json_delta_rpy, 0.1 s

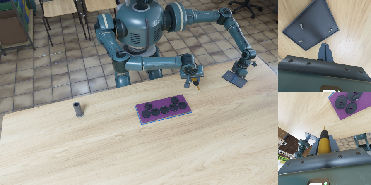R 437 175 224, -17 47 -87, -45 -82 -36, 30. L 375 536 39, 4 -13 -99, 94 -34 8, 2. Base. Camera 1074 -352 1031, -61 20 -77, 31 95 1

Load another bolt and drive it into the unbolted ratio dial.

{"right": {"grip": 0.00}, "left": {"position": {"x": 0.8, "y": -8.4, "z": 0.7}, "rotation": {"roll": -1.5, "pitch": 0.9, "yaw": 7.0}, "grip": 0.00}}
